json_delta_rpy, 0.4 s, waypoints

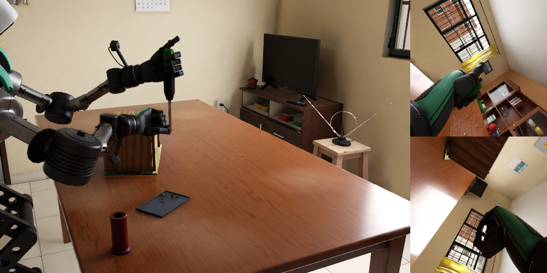R 577 -67 211, 96 -23 -17, 24 97 0, 0, tips 17 39 106, 19 52 108, 7 45 63, -10 43 56, -22 42 51. L 582 -115 436, 29 -92 25, -93 -33 -15, 0, tips 67 -95 79, 21 -38 83, 5 -29 72, -11 -30 71, -29 -43 76. Base. Camera 156 -1243 582, 39 87 -30, 91 -41 0

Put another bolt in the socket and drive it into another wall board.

{"right": {"position": {"x": -0.5, "y": -0.2, "z": -0.1}, "thumb": {"thumb_x": 1.1, "thumb_y": 4.5, "thumb_z": -2.1}, "index": {"index_x": 1.2, "index_y": -4.5, "index_z": -3.1}, "middle": {"middle_x": 0.0, "middle_y": -0.1, "middle_z": 0.3}, "ring": {"ring_x": -0.1, "ring_y": 0.2, "ring_z": -0.2}, "little": {"little_x": 0.5, "little_y": -0.1, "little_z": 0.1}}, "left": {"position": {"x": 2.6, "y": 0.0, "z": 0.5}, "rotation": {"roll": 0.5, "pitch": 0.2, "yaw": -0.1}, "thumb": {"thumb_x": -4.0, "thumb_y": -2.0, "thumb_z": 1.1}, "index": {"index_x": 0.0, "index_y": 0.7, "index_z": -2.5}, "middle": {"middle_x": 0.0, "middle_y": -2.0, "middle_z": -4.3}, "ring": {"ring_x": 0.0, "ring_y": -1.2, "ring_z": -3.8}, "little": {"little_x": 0.0, "little_y": 0.1, "little_z": -0.8}}, "base": {"forward": 0.1, "left": 0.5, "turn_left": 0.0}}
